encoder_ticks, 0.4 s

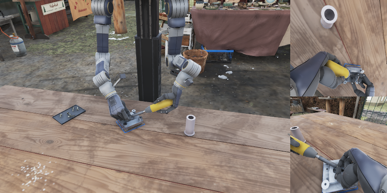R joints 6 15 -31 76 39 -50 4, 479 58 38, -19 51 -84, 94 35 0, 0, tips 17 40 106, 19 55 108, 7 45 63, -10 44 56, -21 42 51. L joints 28 2 -5 100 36 -94 82, 432 185 94, 32 -89 -32, -13 -38 92, 24, tips 15 -27 124, 24 -66 125, 5 -66 124, -10 -43 56, -21 -42 51. Torso joints 620. Base. Camera 1216 359 662, -81 -24 -54, -26 96 -4
2112,2223,1695,2914,2487,1475,2094,0,17,40,106,19,55,108,7,45,63,-10,44,56,-21,42,51,2370,2070,1992,3189,2454,983,2982,24,15,-27,124,24,-66,125,5,-66,124,-10,-43,56,-21,-42,51,620,0,0,2048

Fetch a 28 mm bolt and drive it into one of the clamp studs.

2112,2223,1695,2915,2487,1475,2095,0,19,47,103,20,48,104,7,44,64,-10,44,56,-21,42,51,2367,2069,1989,3188,2459,986,2984,9,18,-52,115,22,-51,121,5,-53,119,-11,-43,56,-21,-42,51,620,0,0,2048
